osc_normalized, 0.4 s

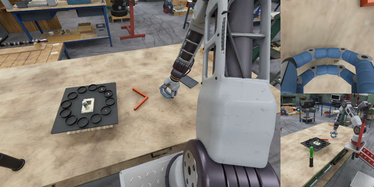R 750 -142 13, 7 17 -98, 88 46 14, 0, tips 19 -5 130, 18 5 130, -18 4 130, -18 -5 130. Base. Head -16 48. Camera 290 168 614, 64 -18 -74, -27 -96 0

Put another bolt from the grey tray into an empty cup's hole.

[0.080, 0.038, 0.006, 0.001, 0.081, -0.769, 1.00, 0.001, -0.084, 0.048, 0.000, 0.119, 0.079, 0.000, 0.122, 0.078, 0.000, -0.116, 0.078, 0.000, 0.000, 0.000, 0.000, 0.000]
